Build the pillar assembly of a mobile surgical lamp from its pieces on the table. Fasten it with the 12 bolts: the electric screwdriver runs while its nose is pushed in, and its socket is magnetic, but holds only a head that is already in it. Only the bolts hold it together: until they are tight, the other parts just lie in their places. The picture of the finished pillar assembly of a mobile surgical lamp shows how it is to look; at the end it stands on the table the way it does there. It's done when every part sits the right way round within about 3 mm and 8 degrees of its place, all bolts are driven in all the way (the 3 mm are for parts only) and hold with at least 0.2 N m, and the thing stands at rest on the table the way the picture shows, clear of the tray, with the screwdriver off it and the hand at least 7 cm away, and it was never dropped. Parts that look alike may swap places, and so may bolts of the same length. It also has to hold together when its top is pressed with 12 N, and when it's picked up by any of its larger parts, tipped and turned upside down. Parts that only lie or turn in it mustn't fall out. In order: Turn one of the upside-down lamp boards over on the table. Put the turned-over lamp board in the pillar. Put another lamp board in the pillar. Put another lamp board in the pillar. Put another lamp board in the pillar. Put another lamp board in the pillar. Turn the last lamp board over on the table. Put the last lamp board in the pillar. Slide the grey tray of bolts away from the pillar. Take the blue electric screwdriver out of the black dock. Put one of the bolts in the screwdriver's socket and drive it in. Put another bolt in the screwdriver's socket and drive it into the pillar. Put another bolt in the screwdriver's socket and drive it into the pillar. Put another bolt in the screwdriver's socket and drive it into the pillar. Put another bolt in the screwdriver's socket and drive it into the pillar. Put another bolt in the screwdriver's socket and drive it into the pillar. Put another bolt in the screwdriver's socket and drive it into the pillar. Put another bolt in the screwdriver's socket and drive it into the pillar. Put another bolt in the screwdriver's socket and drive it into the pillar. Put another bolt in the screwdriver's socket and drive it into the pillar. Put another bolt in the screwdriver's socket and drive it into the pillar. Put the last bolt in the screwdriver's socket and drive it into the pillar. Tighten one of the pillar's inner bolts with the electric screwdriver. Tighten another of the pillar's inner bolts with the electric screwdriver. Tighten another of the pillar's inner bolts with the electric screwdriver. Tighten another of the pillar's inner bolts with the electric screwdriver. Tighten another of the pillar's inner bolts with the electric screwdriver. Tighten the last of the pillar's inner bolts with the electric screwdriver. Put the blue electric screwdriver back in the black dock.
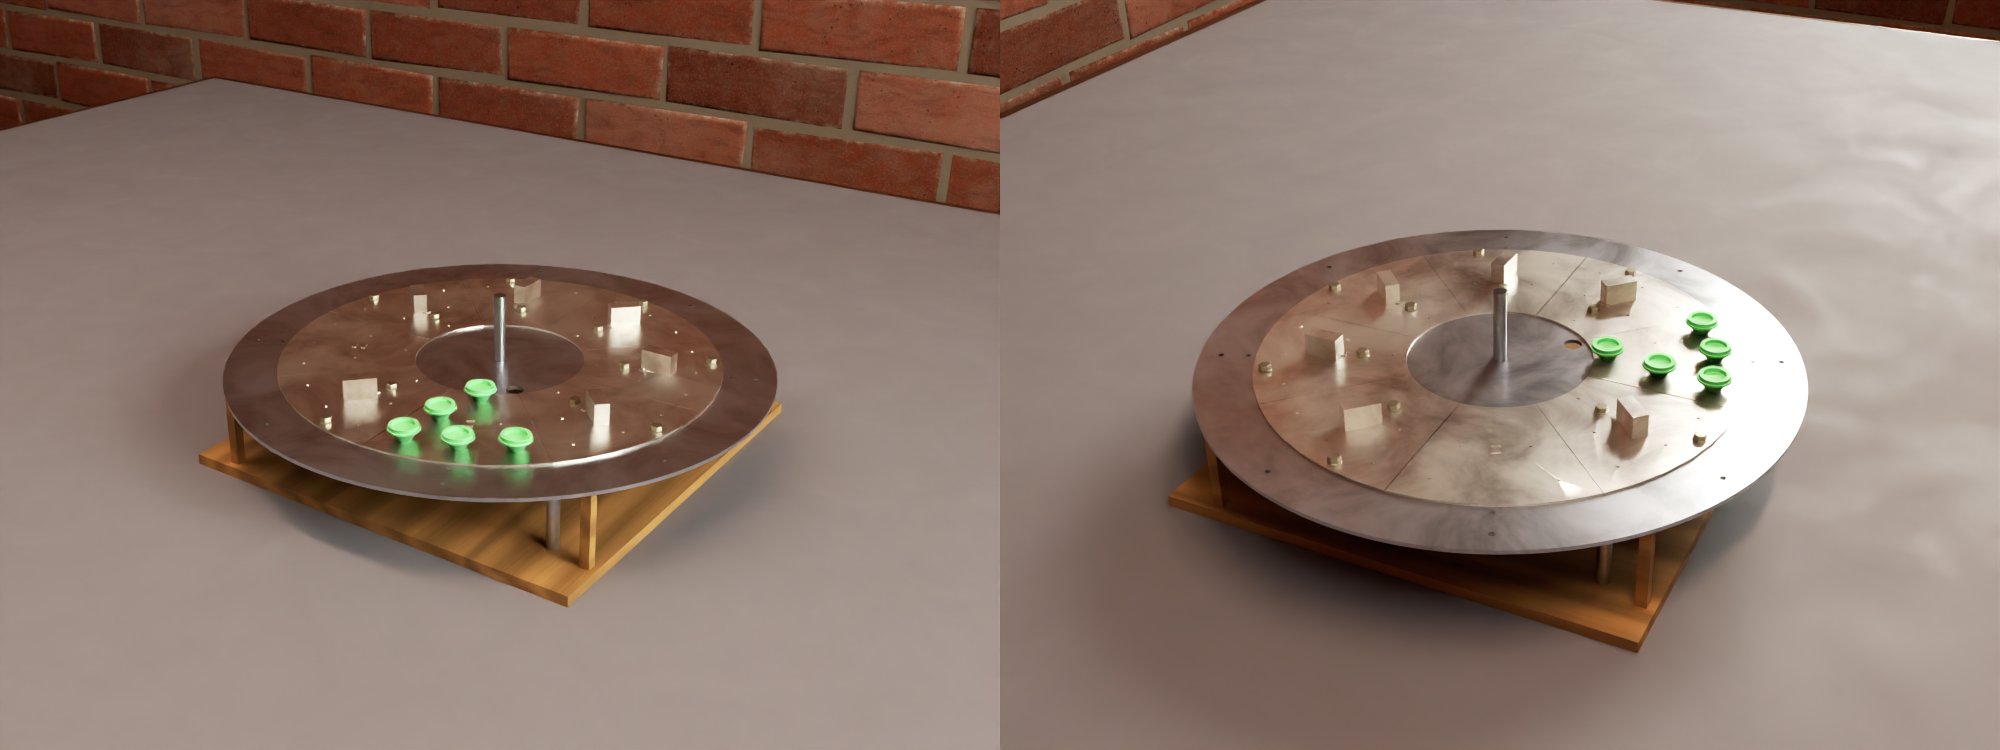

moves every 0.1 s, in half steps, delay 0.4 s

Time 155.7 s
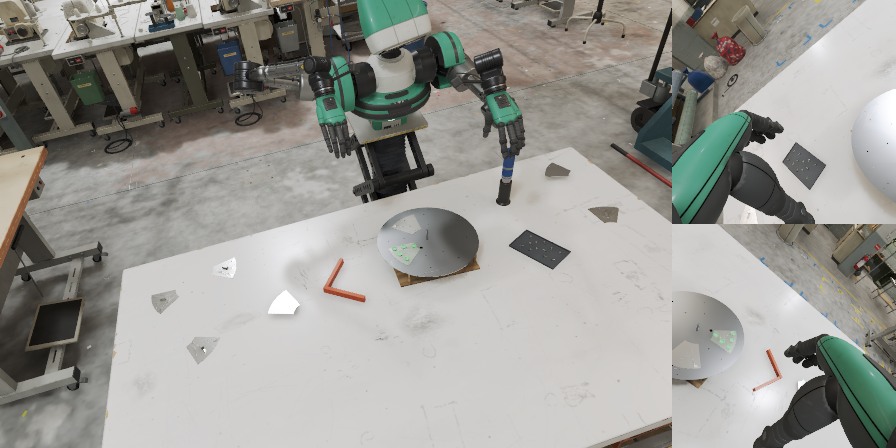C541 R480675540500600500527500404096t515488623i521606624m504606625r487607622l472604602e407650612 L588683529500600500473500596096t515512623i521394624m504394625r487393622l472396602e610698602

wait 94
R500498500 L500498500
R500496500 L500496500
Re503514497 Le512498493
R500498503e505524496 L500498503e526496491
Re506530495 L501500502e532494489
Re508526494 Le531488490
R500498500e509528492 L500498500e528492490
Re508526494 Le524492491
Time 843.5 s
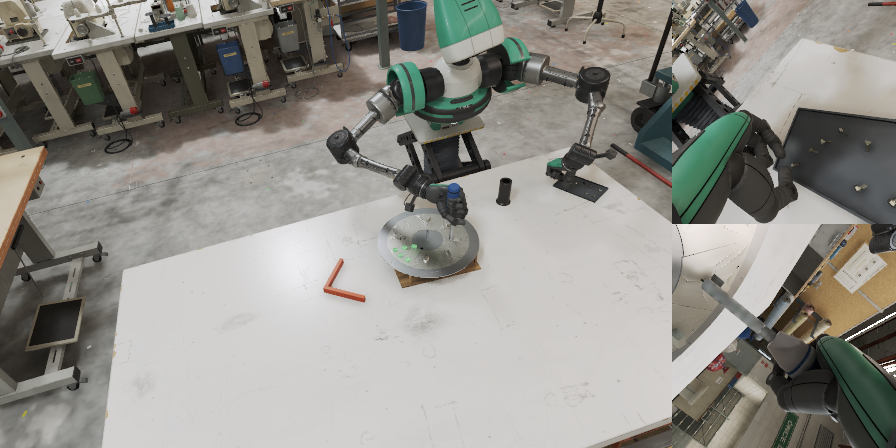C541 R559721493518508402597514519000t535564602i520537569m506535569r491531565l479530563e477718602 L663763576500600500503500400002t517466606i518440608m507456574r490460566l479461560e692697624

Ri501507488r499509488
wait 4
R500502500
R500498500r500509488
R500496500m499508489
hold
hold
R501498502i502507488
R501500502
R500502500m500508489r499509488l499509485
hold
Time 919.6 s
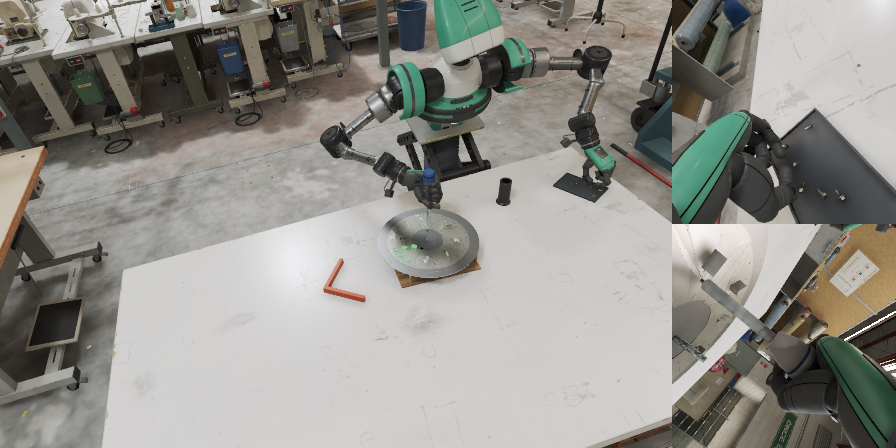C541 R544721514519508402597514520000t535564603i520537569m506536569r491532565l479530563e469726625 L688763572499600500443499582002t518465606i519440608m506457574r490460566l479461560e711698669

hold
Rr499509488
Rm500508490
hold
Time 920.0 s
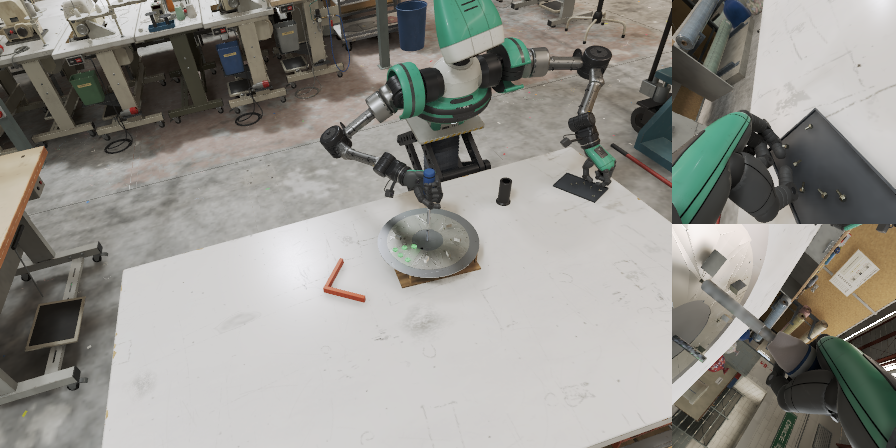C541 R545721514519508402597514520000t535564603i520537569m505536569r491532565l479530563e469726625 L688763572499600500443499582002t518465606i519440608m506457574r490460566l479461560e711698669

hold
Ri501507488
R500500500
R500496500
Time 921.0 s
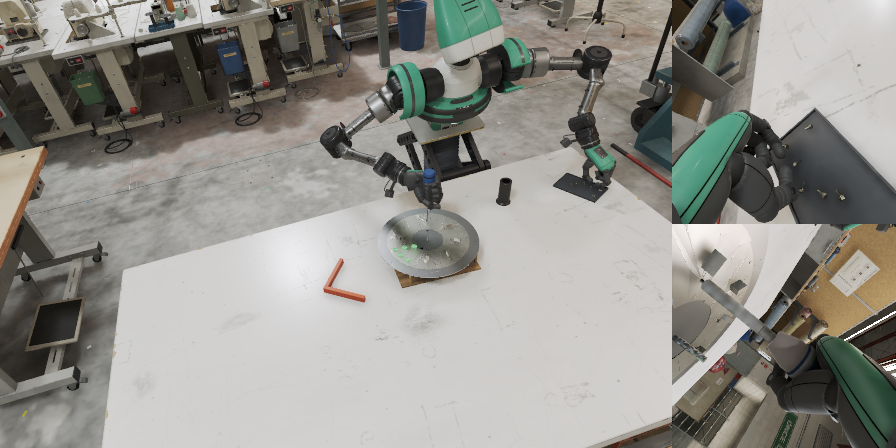C541 R544721513519508402597514520000t535564603i520537569m506536569r491532565l479530563e469726625 L688763572499600500443499582002t518465606i519440608m506457574r490460566l479461560e711698669

R500500500
R500502500m499508489
hold
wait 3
R498502501
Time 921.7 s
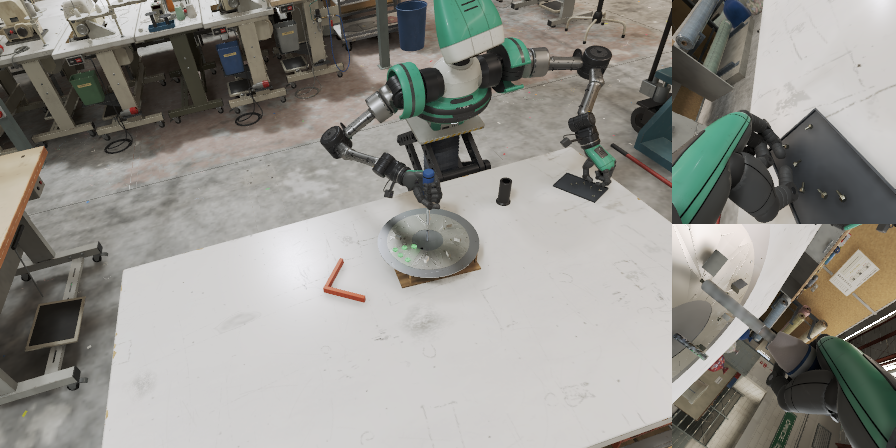C541 R544721513519508402597514519000t535564603i520537569m505536569r491532565l479530563e469727625 L688763572499600500443499582002t518465606i519440608m506457574r490460566l479461560e711698669

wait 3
Ri502507489
hold
R501498502m500508490e497494500
R501496502
R503496500
hold
R503496500
Ri501507489
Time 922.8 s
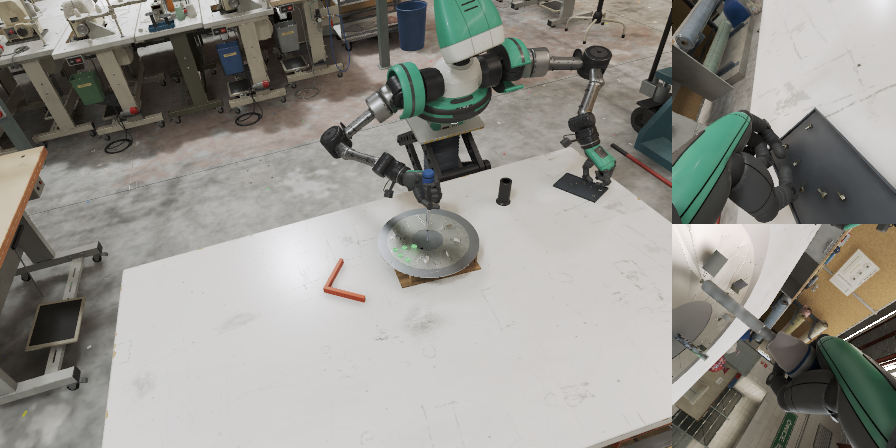C541 R544721513518508402597514519000t535564603i520537569m505536569r491532565l479530563e469726625 L688763572499600500443499582002t518465606i519440608m506457574r490460566l479461560e711698669

hold
R498500501
R500502500
Rm501508489
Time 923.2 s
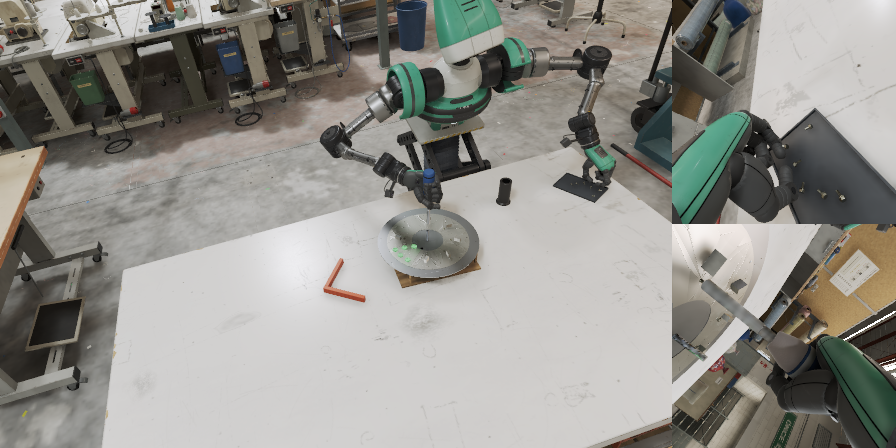C541 R544721513519508402597514519000t535564603i520537569m505536569r491532565l479530563e469726625 L688763572499600500443499582002t518465606i519440608m506457574r490460566l479461560e711698669

hold
Ri500507489
hold
Rm500508490
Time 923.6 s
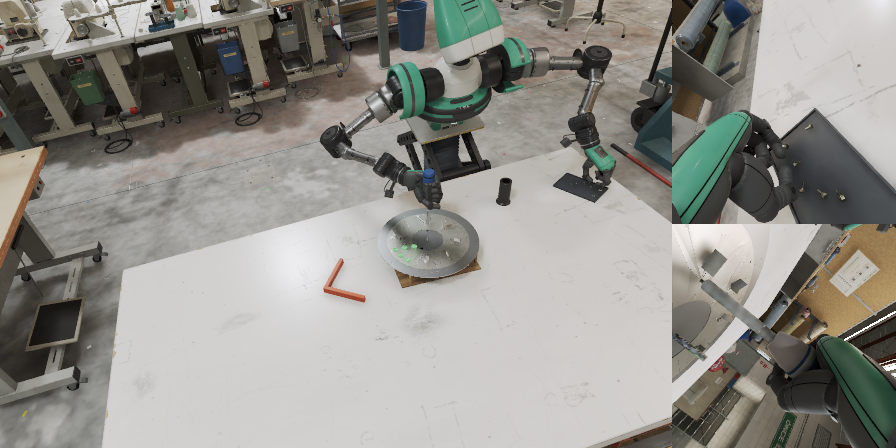C541 R544721513519508402597514520000t535564603i520537569m505536569r491532565l479530563e469726625 L688763572499600500443499582002t518465606i519440608m506457574r490460566l479461560e711698669

hold
hold
hold
R501500502
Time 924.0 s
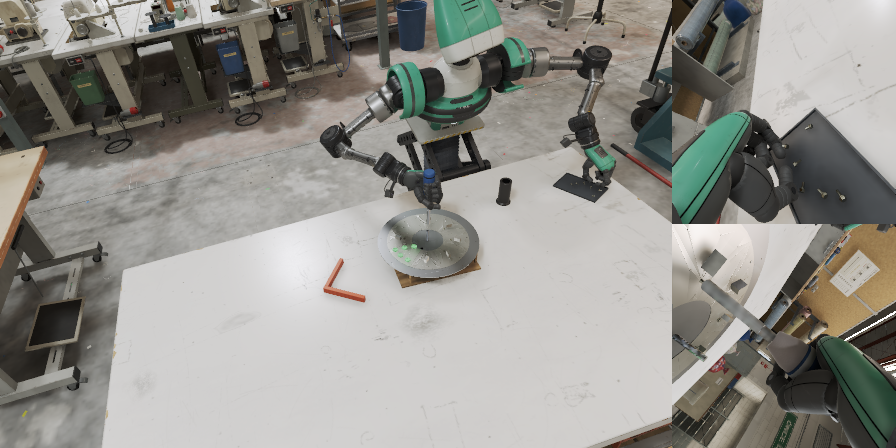C541 R544721513519508402597514520000t535564603i520537569m506536568r491532565l479530563e469726625 L688763572499600500443499582002t518465606i519440608m506457574r490460566l479461560e711698669

R501496502m499508490
R497496503i501507488
R494496505
R494496505
hold
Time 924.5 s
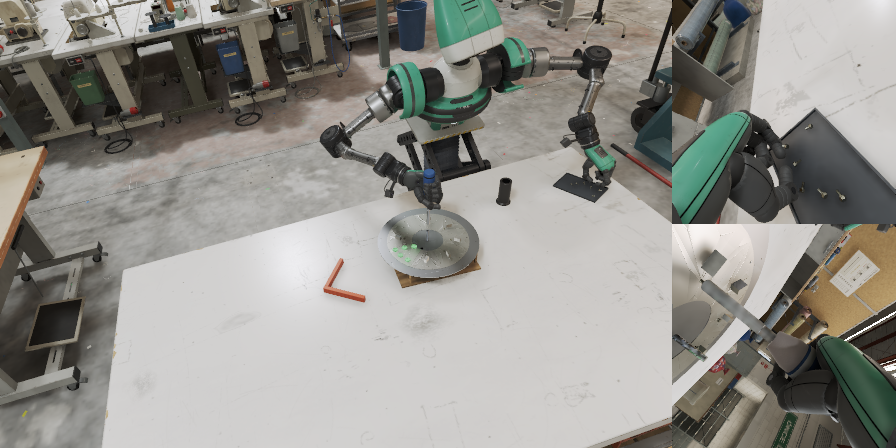C541 R545721513519508402597514520000t535564603i520537569m506536569r491532565l479530563e469725625 L688763572499600500443499582002t518465606i519440608m506457574r490460566l479461560e711698669

R498498501
R500500500
R500500500
R500502500
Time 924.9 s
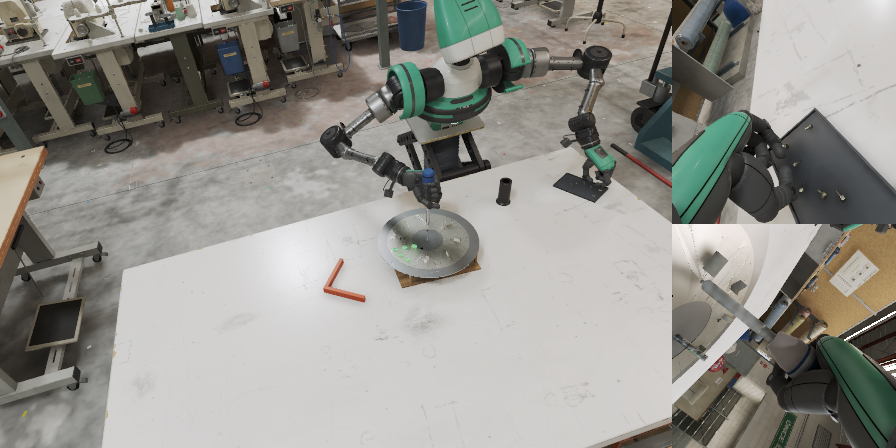C541 R544721514519508402597514520000t535564603i520537569m505536569r491532565l479530563e469727626 L688763572499600500443499582002t518465606i519440608m506457574r490460566l479461560e711698669

Rm500507489
hold
hold
Ri502507489
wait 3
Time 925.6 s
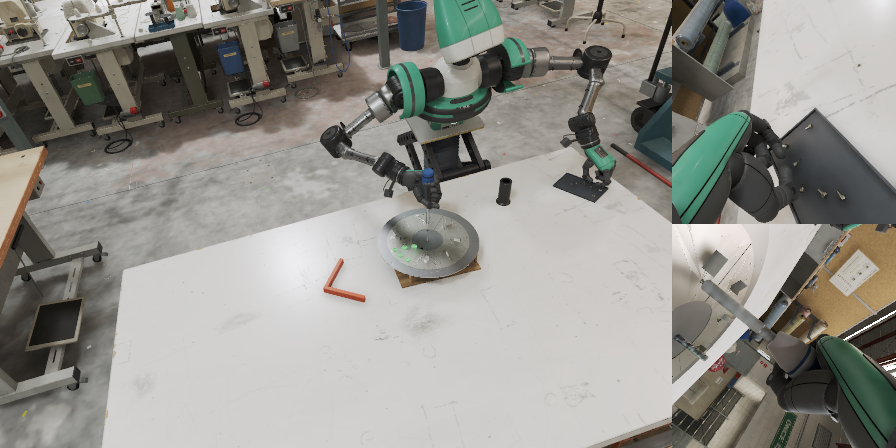C541 R544721514518508402597514519000t535564603i520537569m505536568r491532565l479530563e469727626 L688763572499600500443499582002t518465606i519440608m506457574r490460566l479461560e711698669

hold
R500500500m501508490
R500498500i501507489
R503496500
R504496499
R504498499m500508490
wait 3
R500500500i500507489m499508490
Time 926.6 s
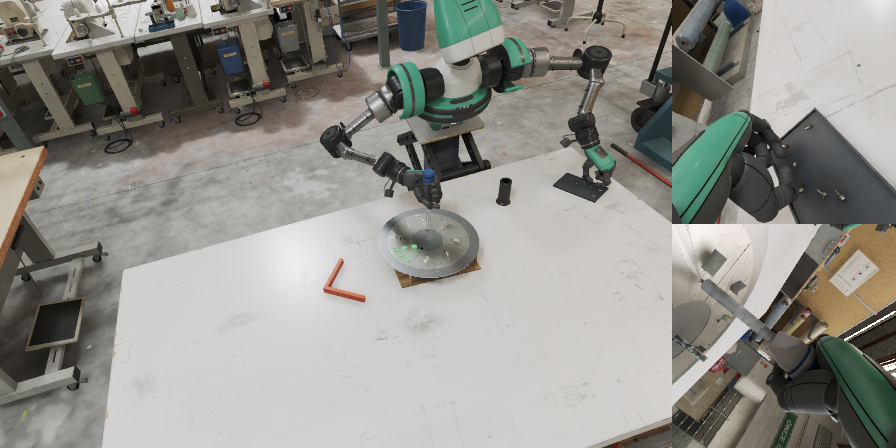C541 R544721513519508402597514519000t535564603i520537569m506536568r491532565l479530563e469726625 L688763572499600500443499582002t518465606i519440608m506457574r490460566l479461560e711698669

R502502499
hold
hold
R500502500
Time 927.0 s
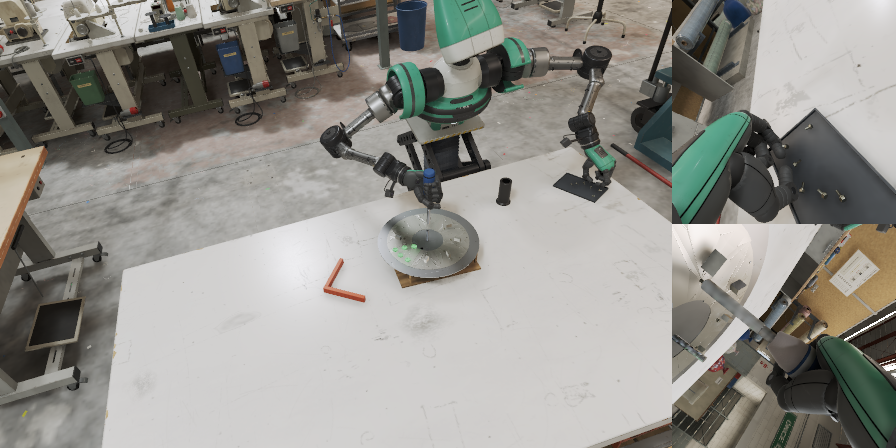C541 R545721513519508402597514520000t535564603i520537569m506536569r491532565l479530563e469726625 L688763572499600500443499582002t518465606i519440608m506457574r490460566l479461560e711698669

hold
hold
hold
hold
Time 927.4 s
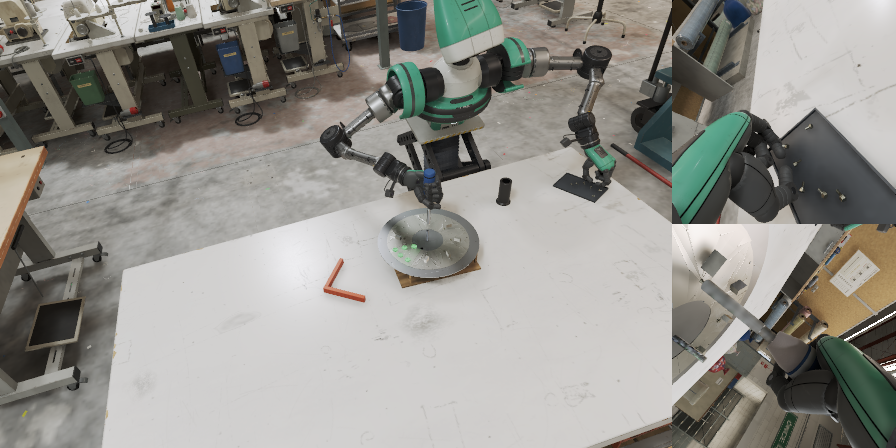C541 R545721513519508402597514520000t535564603i520537569m505536569r491532565l479530563e469726625 L688763572499600500443499582002t518465606i519440608m506457574r490460566l479461560e711698669

R500498500i501507489
R500490500m500508490
R498484501
R498482504
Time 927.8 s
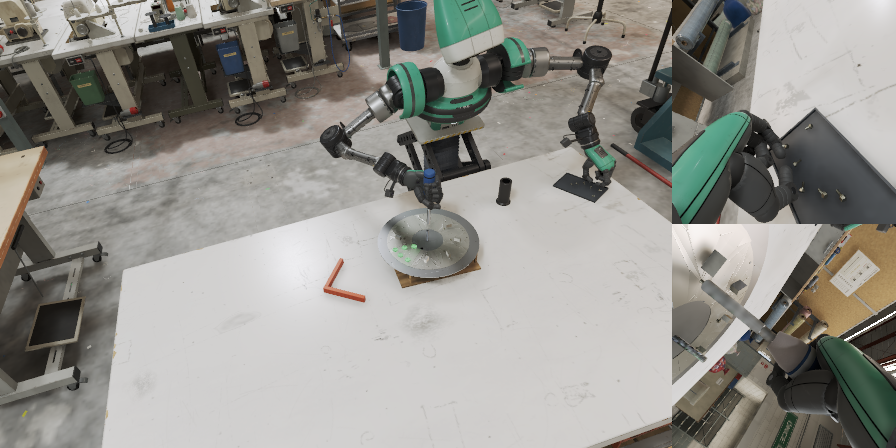C541 R545721513519508402597514520000t535564603i520537569m505536569r491532565l479530563e469726625 L688763572499600500443499582002t518465606i519440608m506457574r490460566l479461560e711698669

R498488504
R497494503
hold
hold
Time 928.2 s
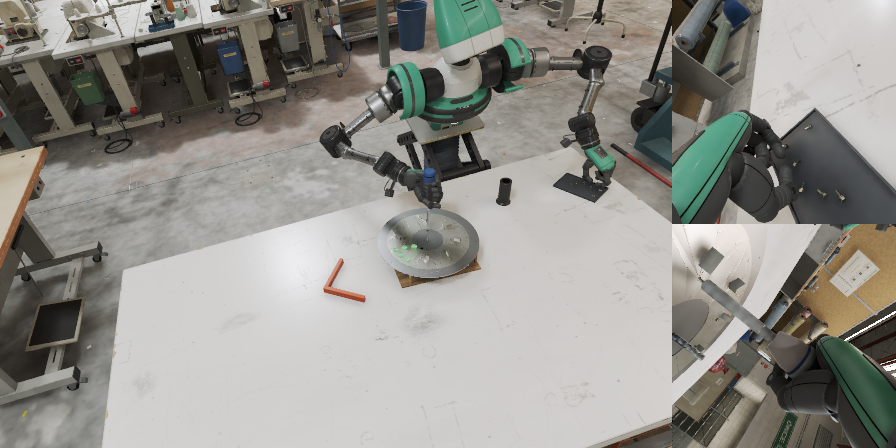C541 R544720513519508402597514520000t535564603i520537569m505536569r491532565l479530563e469725625 L688763572499600500443499582002t518465606i519440608m506457574r490460566l479461560e711698669

Ri502507488
hold
hold
Rm501508490
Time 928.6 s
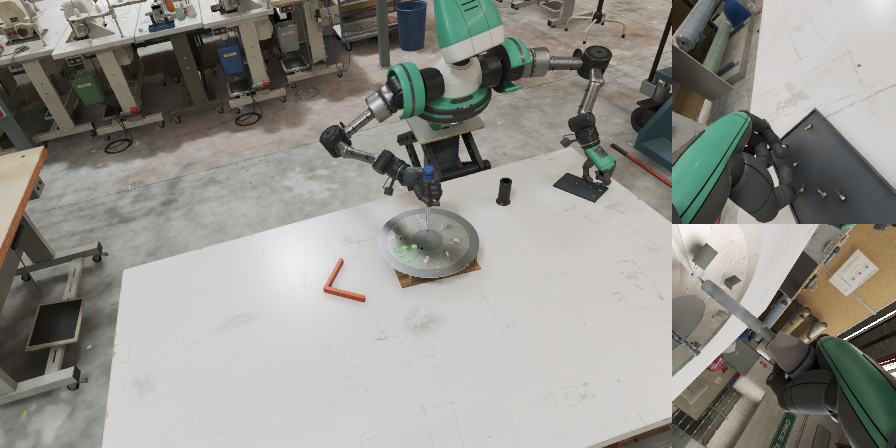C541 R544719514519507402597514519000t535564603i520537569m505536569r491532565l479530563e469726625 L688763572499600500443499582002t518465606i519440608m506457574r490460566l479461560e711698669

hold
Ri501507489
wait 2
Rm499508489
Rr498509488
hold
R500498500
R502500499
R502502499i500507489
R500504500r499509488e497494500
hold
R498502501
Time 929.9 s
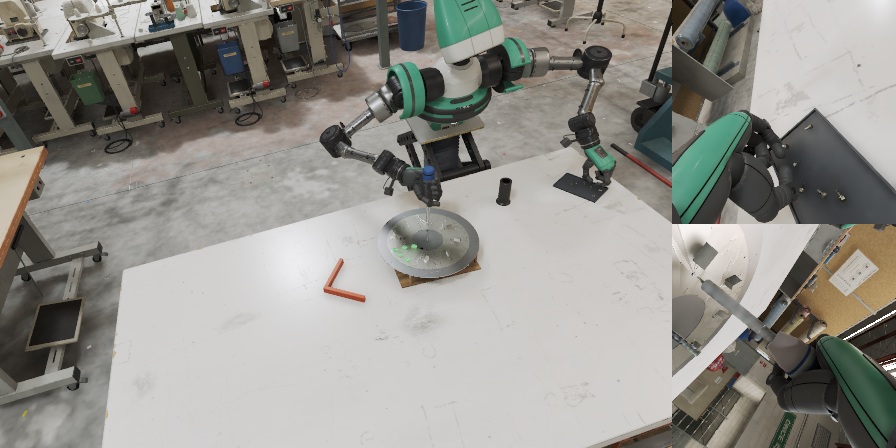C541 R544719514519507402597514519000t535564603i520537569m505536568r490531565l479530563e469726625 L688763572499600500443499582002t518465606i519440608m506457574r490460566l479461560e711698669

hold
hold
R502498499
R503500500
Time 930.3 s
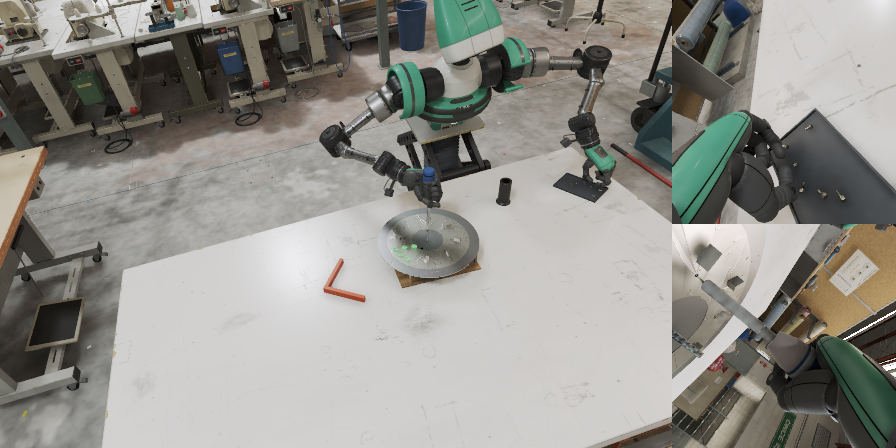C541 R544720513519507402597514519000t535564603i520537569m505536569r491532565l479530563e469725625 L688763572499600500443499582002t518465606i519440608m506457574r490460566l479461560e711698669

Ri501507489
Rr500509488
hold
R500502503
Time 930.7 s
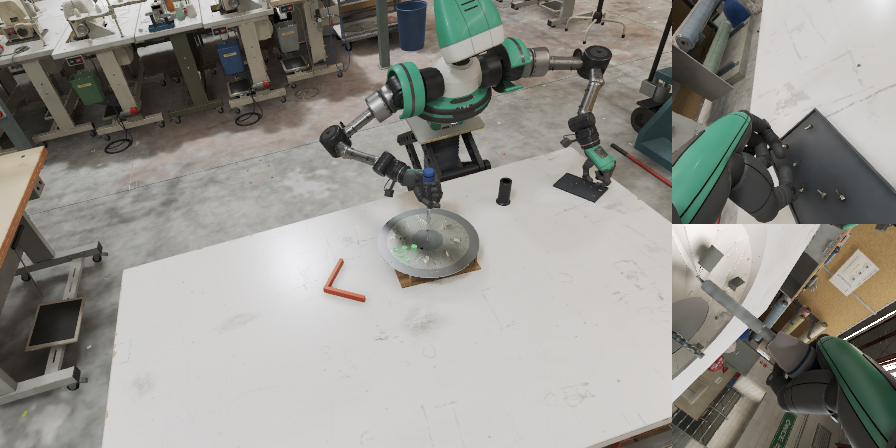C541 R544720513518508402597514519000t535564603i520537569m505536568r491532565l479530563e469725625 L688763572499600500443499582002t518465606i519440608m506457574r490460566l479461560e711698669

R498504501
Rm501508490
R500496500
hold
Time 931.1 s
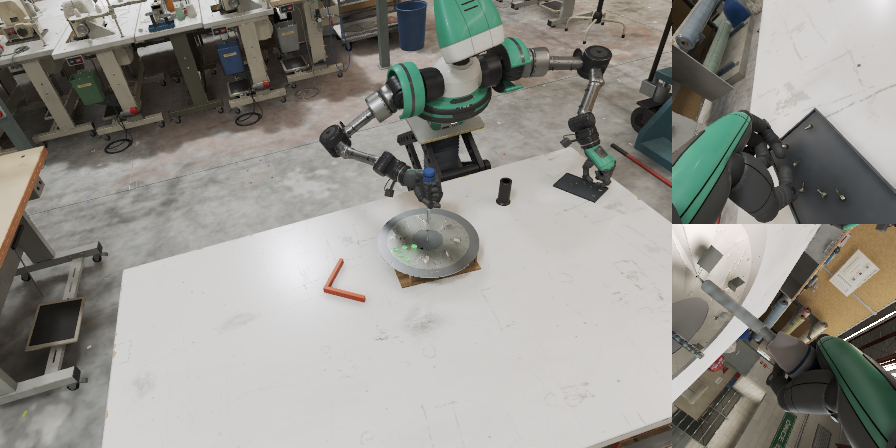C541 R544720513519508402597514519000t535564603i520537569m505536569r491532565l479530563e469725625 L688763572499600500443499582002t518465606i519440608m506457574r490460566l479461560e711698669

hold
hold
Ri501507489m500508490r499509488
hold
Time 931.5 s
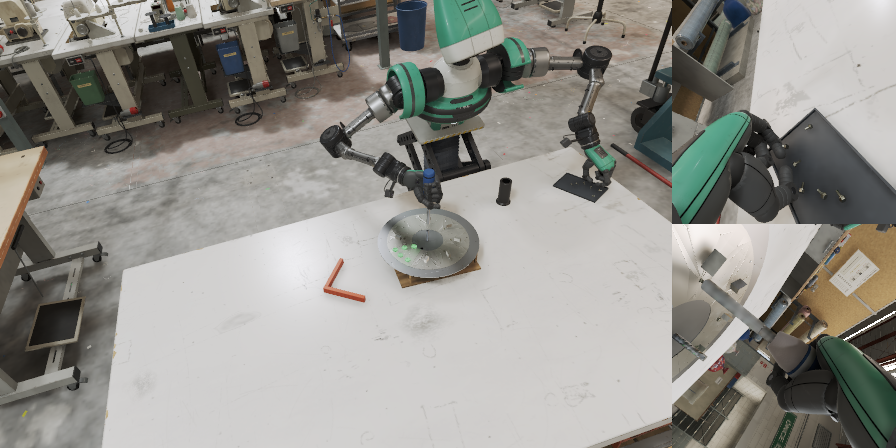C541 R544721513519508402597514519000t535564603i520537569m506536569r491532565l479530563e469726625 L688763572499600500443499582002t518465606i519440608m506457574r490460566l479461560e711698669

Rm499508490
R498498501
R498500501
hold
R500502500
R500502500
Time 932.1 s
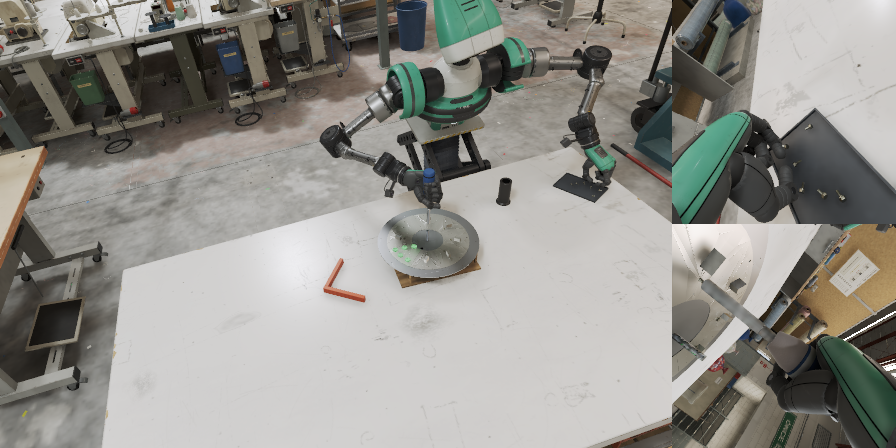C541 R544721513519508402597514520000t535564603i520537569m505536569r491532565l479530563e469726625 L688763572499600500443499582002t518465606i519440608m506457574r490460566l479461560e711698669

Rr498509488
hold
R500502500
hold
hold
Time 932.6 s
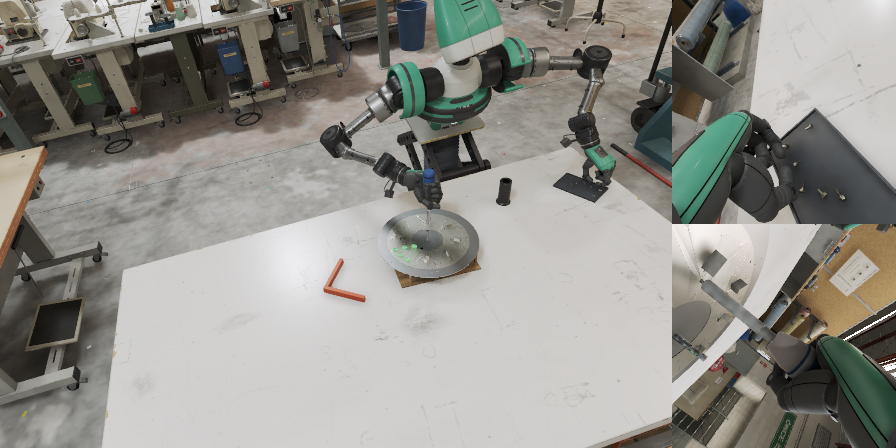C541 R544721513519508402597514519000t535564603i520537569m505536569r490531565l479530563e469726625 L688763572499600500443499582002t518465606i519440608m506457574r490460566l479461560e711698669

hold
Rr499509489
Ri502507488
R498498501
R498496501m501507489r500509488
R500494503
R498494504
hold
Ri501507489
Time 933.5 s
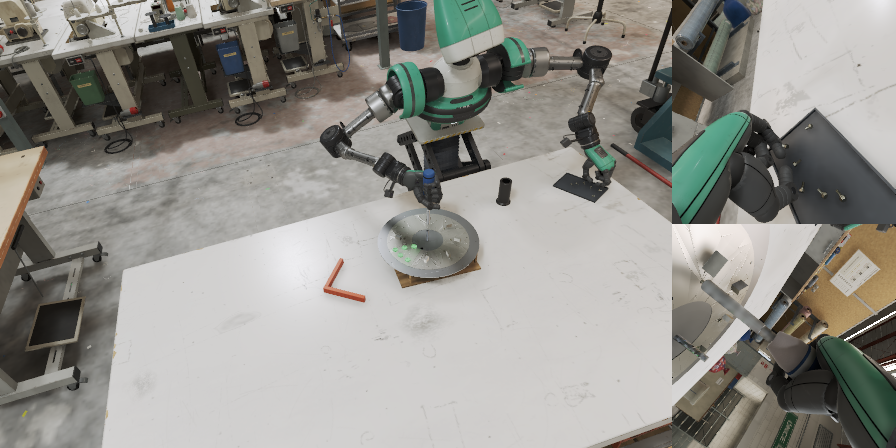C541 R544721513519508402597514520000t535564603i520537569m506536569r491532565l479530563e469726625 L688763572499600500443499582002t518465606i519440608m506457574r490460566l479461560e711698669

R500498500
R500500500m499508490
R500502500r499509488
hold
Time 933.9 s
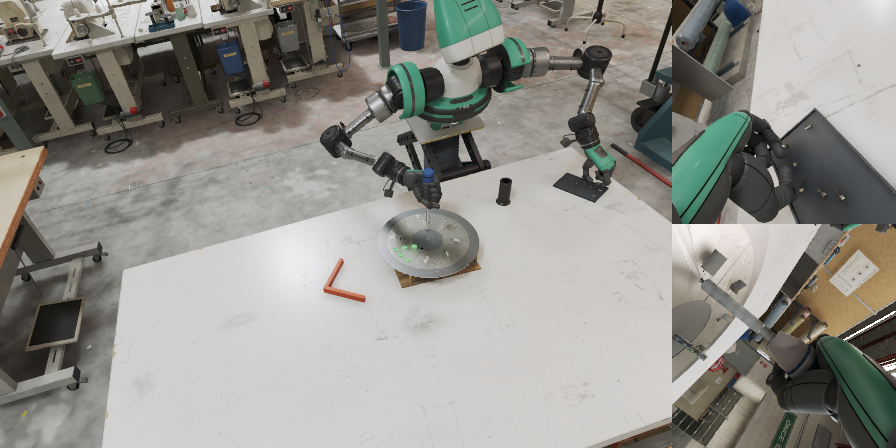C541 R544721514519507402597514519000t535564603i520537569m506536568r491532565l479530563e469726626 L688763572499600500443499582002t518465606i519440608m506457574r490460566l479461560e711698669

hold
Ri500507489
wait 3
Rr499509488
hold
R500498500m500508490
R500496500
R501496502
Ri501507489
hold
R501498502
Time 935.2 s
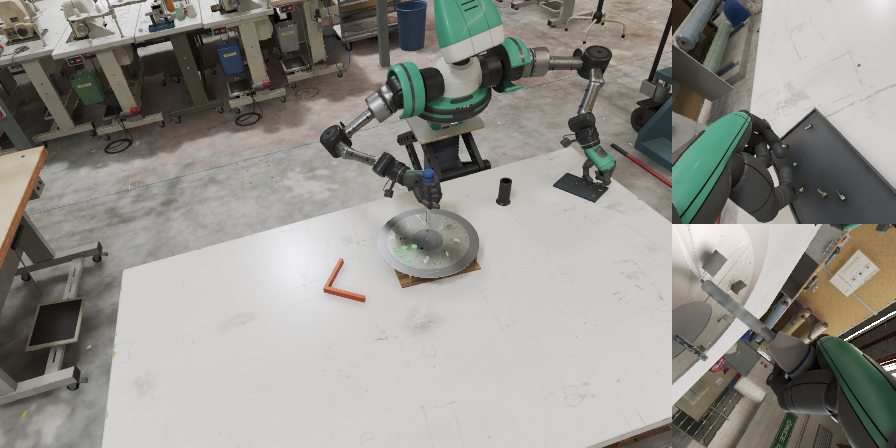C541 R544721514519508402597514520000t535564603i520537569m505536569r491532565l479530563e469726625 L688763572499600500443499582002t518465606i519440608m506457574r490460566l479461560e711698669

R501500502
R500502500
hold
hold
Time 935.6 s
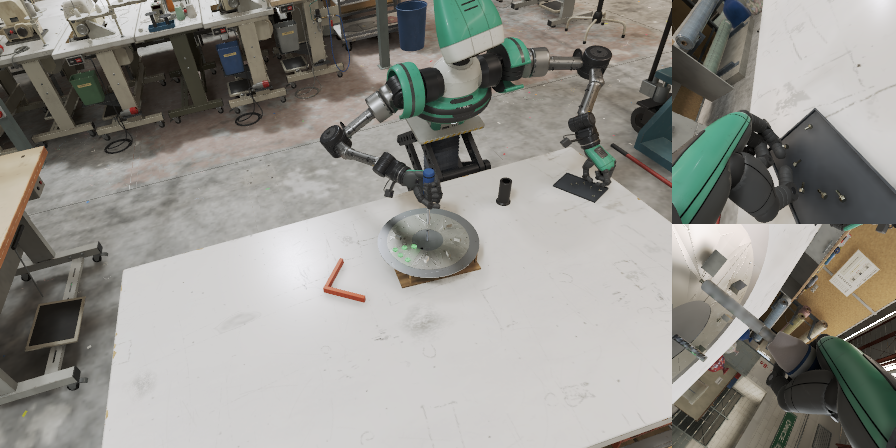C541 R544721514519508402597514519000t535564603i520537569m505536569r491532565l479530563e469726626 L688763572499600500443499582002t518465606i519440608m506457574r490460566l479461560e711698669

hold
Ri502507488
hold
Rm501508489
hold
R500500500
R501498502
R501496502i501507489
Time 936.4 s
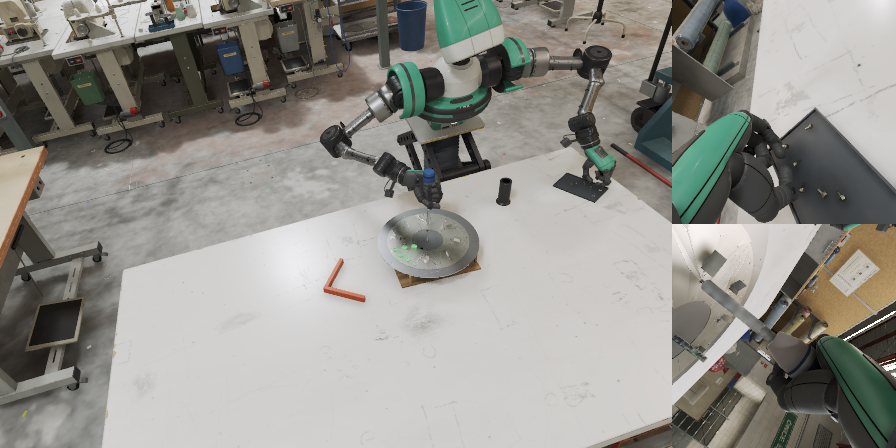C541 R544721514518508402597514519000t535564603i520537569m506536568r491532565l479530563e469726625 L688763572499600500443499582002t518465606i519440608m506457574r490460566l479461560e711698669

Rm500508490
hold
R500498500
R500500500m499508490
R500502500
hold
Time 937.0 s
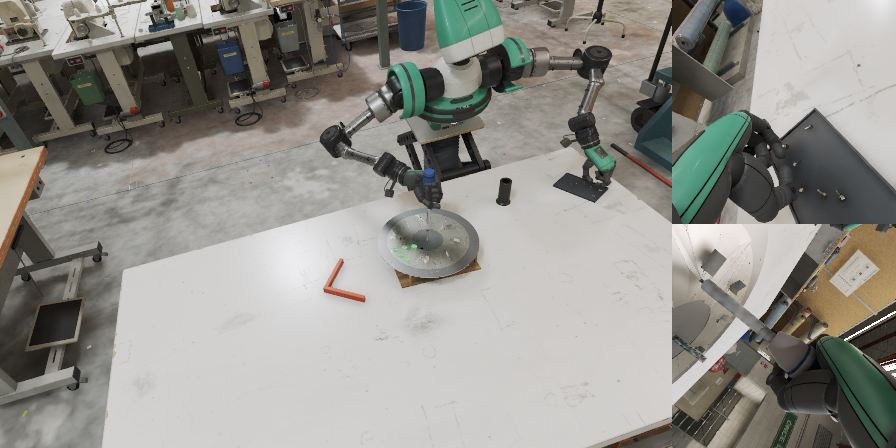C541 R545721514519508402597514520000t535564603i520537569m506536569r491532565l479530563e469726625 L688763572499600500443499582002t518465606i519440608m506457574r490460566l479461560e711698669

Ri500507489
Rr498509488
hold
hold
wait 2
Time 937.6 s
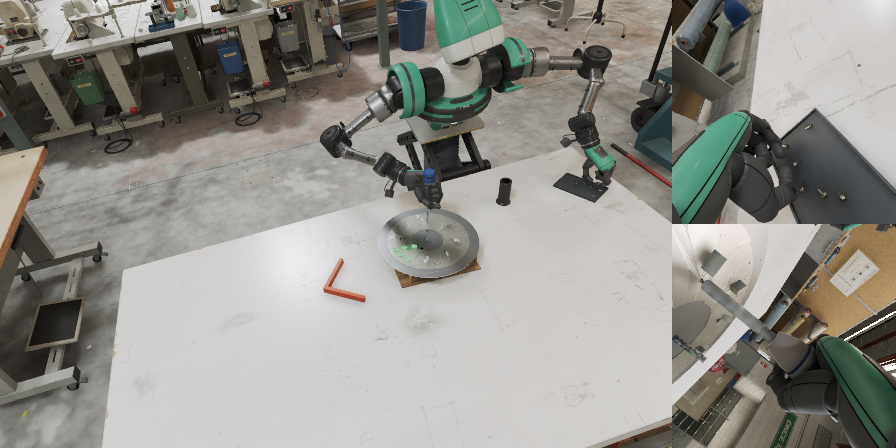C541 R545721514519508402597514520000t535564603i520537569m505536569r490532565l479530563e469726625 L688763572499600500443499582002t518465606i519440608m506457574r490460566l479461560e711698669

Rr499509488
R500498500i501507488
R500496500
Rm501508489r500509487
hold
R500498500
R500500500i501507489
R502502499r499509488
hold
Rm500508490
hold
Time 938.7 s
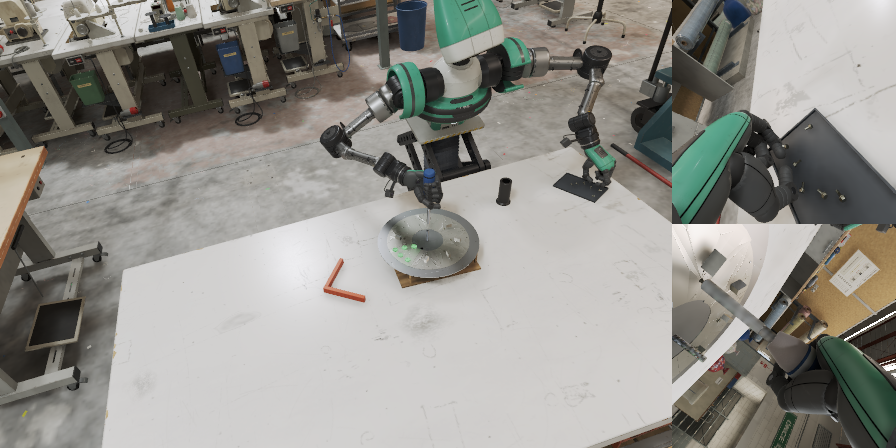C541 R545721513519508402597514520000t535564603i520537569m506536568r491532565l479530563e469726625 L688763572499600500443499582002t518465606i519440608m506457574r490460566l479461560e711698669

hold
hold
Rm499508490
hold
